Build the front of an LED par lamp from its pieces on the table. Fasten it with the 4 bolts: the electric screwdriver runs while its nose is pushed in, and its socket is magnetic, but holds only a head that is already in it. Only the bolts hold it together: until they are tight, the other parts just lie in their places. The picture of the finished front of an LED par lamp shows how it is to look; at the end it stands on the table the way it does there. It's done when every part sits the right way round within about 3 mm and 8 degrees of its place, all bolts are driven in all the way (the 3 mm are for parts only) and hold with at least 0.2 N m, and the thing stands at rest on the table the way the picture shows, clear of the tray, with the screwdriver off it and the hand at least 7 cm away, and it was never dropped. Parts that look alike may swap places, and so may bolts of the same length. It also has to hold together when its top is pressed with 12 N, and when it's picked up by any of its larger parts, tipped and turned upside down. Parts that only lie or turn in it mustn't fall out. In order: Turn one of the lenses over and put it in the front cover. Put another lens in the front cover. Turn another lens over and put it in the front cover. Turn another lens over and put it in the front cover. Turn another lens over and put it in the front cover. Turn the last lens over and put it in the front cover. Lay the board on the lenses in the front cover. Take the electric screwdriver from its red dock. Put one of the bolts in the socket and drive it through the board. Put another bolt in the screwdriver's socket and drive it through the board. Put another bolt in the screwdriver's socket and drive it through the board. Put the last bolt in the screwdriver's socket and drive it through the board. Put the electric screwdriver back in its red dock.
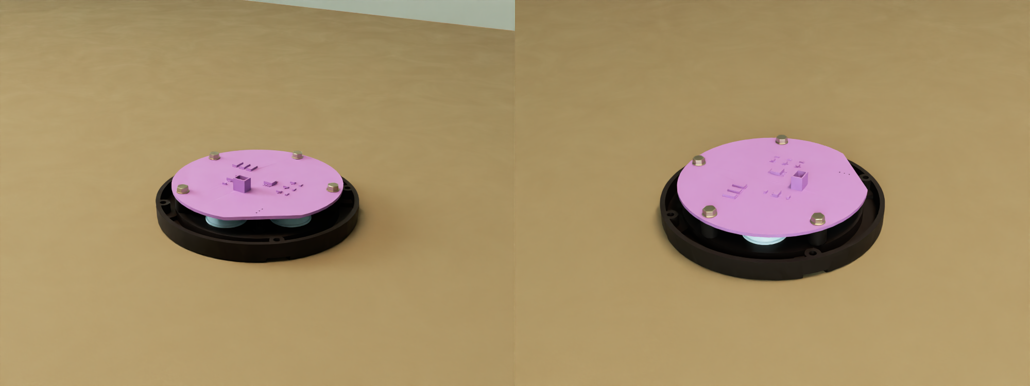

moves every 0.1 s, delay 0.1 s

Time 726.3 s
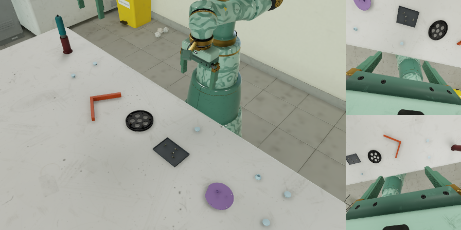C545 R426625507501600500428501569110e487590542 L521651446499600501427499569110e577601491

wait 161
R500499500 L500499500
hold
R500500500 L500500500
hold
hold
hold
hold
hold
hold
hold
hold
hold
hold
hold
L499499501
L492499502500501502500
L482498504500504504500e497502493
L471496507499506506500e497501486
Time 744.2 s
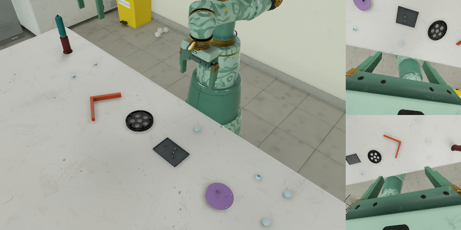C545 R426625507501600500428501569110e487590542 L518651447497600501428497569110e576601490

L463496511499507507500e496499481
L458497515500509508500e495495476
L459501520501510507500e495493473
L464504523502510506500e495491470
L473510524503509504500e497489467
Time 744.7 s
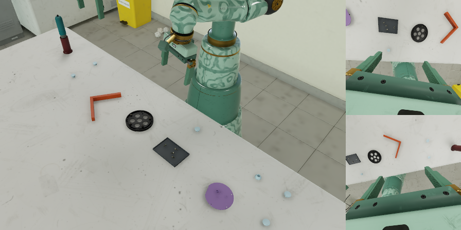C545 R426625507501600500427501569110e487591542 L497651456485599503442489581110e573598478

L484517520503507502500e498488466
L497523513503505500500e499486466
L508528504502502497500e501484466
L518530494501499495500e501483467
L526530485501496494500e503483469
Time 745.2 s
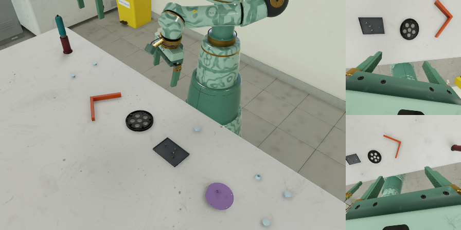C545 R426625507501600500427501569110e487591542 L495662462488599506448488584110e572591460

L530527476500494494500e504483472
L531523471498493495500e504484476
L529518470497493495500e504486480
L525513473498494496500e503488484
L519509479498495497500
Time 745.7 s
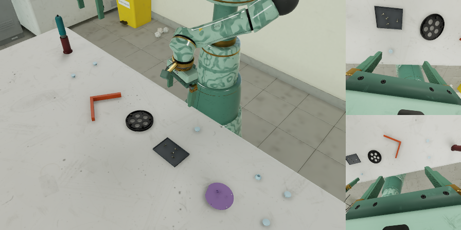C545 R426625507501600500428501569110e487591542 L510675448498600502438497578110e573583449

L512505486e502494494
L506502495499499499500
L501499498
hold
hold
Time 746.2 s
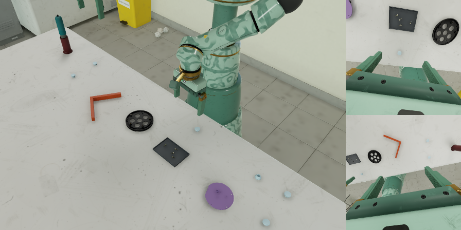C545 R426625507501600500428501569110e487591542 L514677443500600500435500576110e574582447

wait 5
R500500501
R500501503501499501500
R498504506502496502500
R496507510504493503500
R495510514505490505500
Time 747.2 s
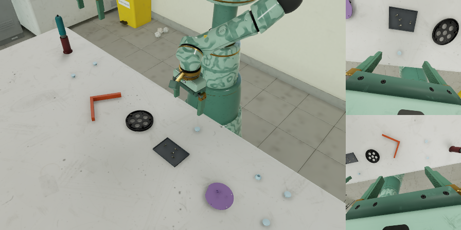C545 R425627510497600504423495563110e487592543 L514677443500600501435499576110e574582447

R493513517507486507500
R491515520508483508500
R489517522510480509500
R488518523511477510500
R487519523512474510500
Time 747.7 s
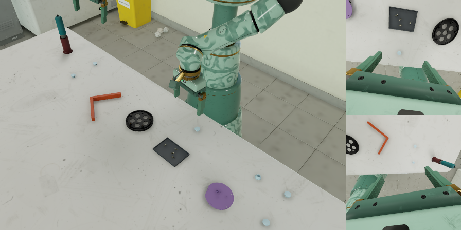C545 R421635520480597515409476534110e491596552 L514677443500600501435499576110e574582447

R487519522513471511500
R488519519514468512500
R490519516514465512500
R493520511514462512500
R498520506514460512500
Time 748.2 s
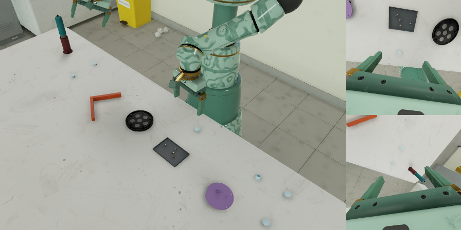C545 R415646529450585518415457469110e497602568 L514677443500600501435499576110e574582447

R504520500514458512500e518506538
R509517491514456513500
R510511477513454516500e511501531
R506499458514452521500
R501484436516449528500e489499508
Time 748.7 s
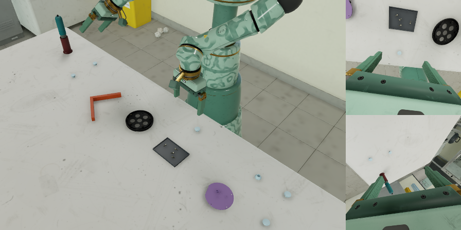C545 R418653520426566486481459411110e502604585 L514676443500600500435500576110e574582447

R500470416518446536500
R508463404519443543500e471497486
R522465404521442546500
R538475413522443546500
R549489427523443546500
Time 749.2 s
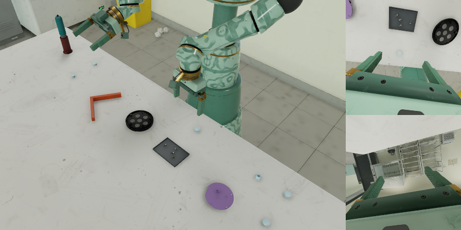C545 R426638474438527427578521441110e487601578 L514677443500600500435500576110e574582447

R554506446524444545500
R552523467525445544500
R545536488526447542500
R535545507527450539500
R520550524528453535500
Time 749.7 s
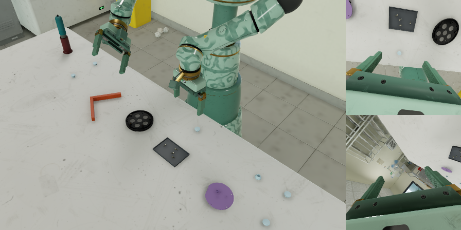C545 R450651459499544410543581539110e472595570 L514677443500600500435500576110e574582447

R506550537529456532500
R492545546529460528500
R481539552528465525500
R473530554528470521500
R466522554527474519500
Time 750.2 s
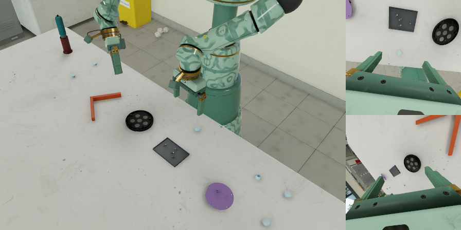C545 R444675486517589458458545579110e460587566 L514677443500600500435500576110e574582447

R462514551524477517500
R462507546522481514500
R465502539519486512500
R470499531516489510500
R477497524512492507500
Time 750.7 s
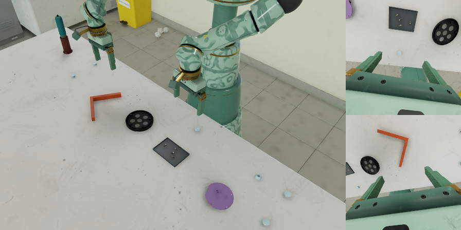C545 R429678506504600492431509572110e455582563 L514677443500600500435500576110e574582447

R484496515508495505500
R492498507
R497499502
hold
hold
hold
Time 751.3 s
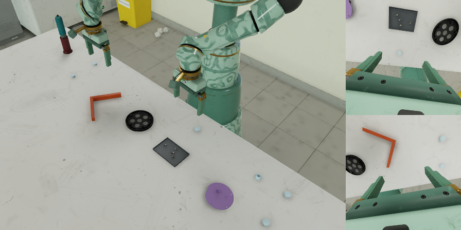C545 R424677510500600499428501569110e454581563 L514677443500600501435500576110e574582447

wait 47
R500499500
hold
Re496500501 L501499500
hold
Re495503505 Le503504496
Re495505506
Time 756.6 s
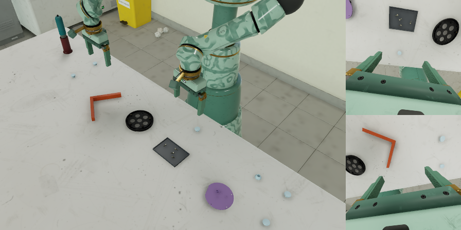C545 R424677510500600499428501569110e452581564 L514676443500600500435499576110e574583446

Re495507507
Re494506507 Le504505494
Re494507507 Le504506494
R500499500e494508508 L500499500e505507493
Re493509508 Le505508493
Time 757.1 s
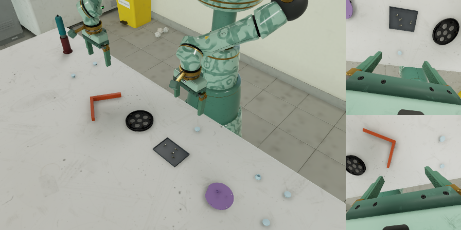C545 R424677510500600499428500569110e449584568 L514676443500600500435499576110e577586443

Re493509508 Le505509493
Re493509508 Le505510493
Re492510508 Le505510492
Re492511508 Le505511491
Re492511508 Le505511492
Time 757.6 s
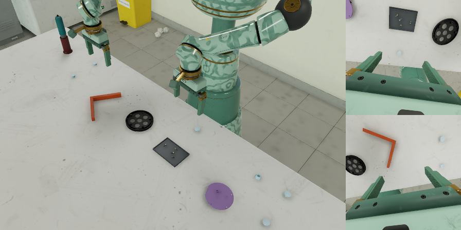C545 R424677510500600499428500569110e445590573 L514676443500600500435500576110e579591439

R501499500e492512507 Le505511492
Re492512507 L500499500e504512491
R500499500e492513507 Le504513491
Re492513506 Le504513491
Re492513506 Le503513491
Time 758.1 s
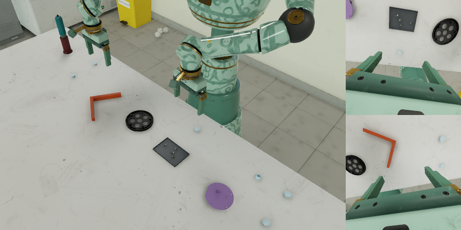C545 R424677510500600499428501569110e441596577 L514676443500600500435499576110e582598434

Re492513505 Le503513491
Re492514505 Le502513491
Re492514505 Le502513491
Re492514504 Le502513491
Re492514504 Le501514491
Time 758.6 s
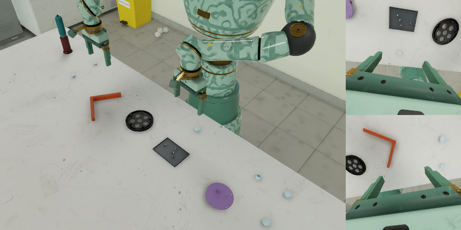C545 R424677510500600499428501569110e437603580 L514676443500600500435500576110e583605429

Re492514504 Le501513490
Re492514503 Le500513490
Re491514503 Le500514490
Re491514502 Le500513490
Re491514502 Le499513490
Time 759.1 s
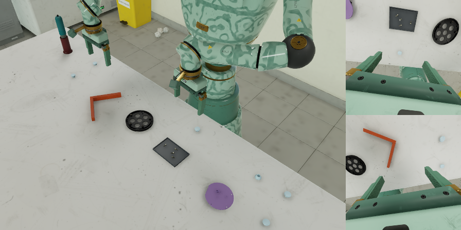C545 R424677510500600499428501569110e433611582 L514676443500600500435500576110e583612425

Re491514501 Le499513490
Re491513501 Le498512490
Re492513501 Le498511490
Re492513500 Le498511490
Re492512500 Le498511491
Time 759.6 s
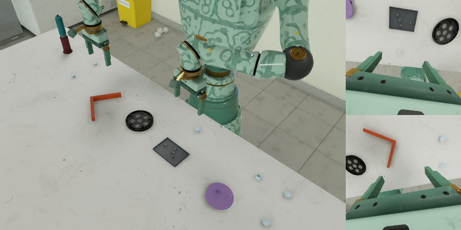C545 R424677510500600499428501569110e429618583 L514676443500600500435500576110e582618420

Re493512500 Le497510491
Re493511500 Le497509492
Re494510499 Le497508492
Re494510499 Le497508493
Re494510499
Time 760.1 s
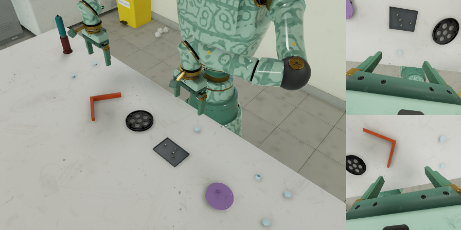C545 R424677510500600499428501569110e425623583 L514676443500600500435500576110e581623416

hold
R501501501e495508499 Le498506494
Re495509499 L500500500
hold
Re496506498 Le498503495
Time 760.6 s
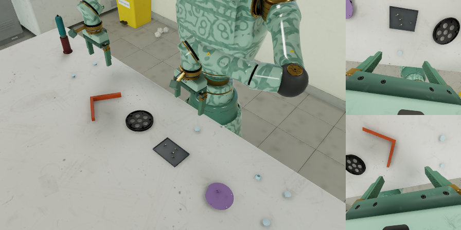C545 R424677511500600500428501569110e423627583 L514676443500600500435500576110e579626413

L501500501
Re496507498 Le498505495
hold
R500502500
Re498503498 Le499502498
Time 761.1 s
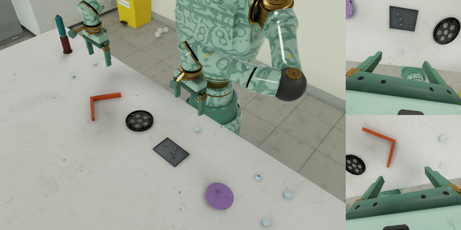C545 R424677510500600499428501569110e421629583 L514676443500600500435500576110e579627411

hold
L500501500
hold
hold
hold
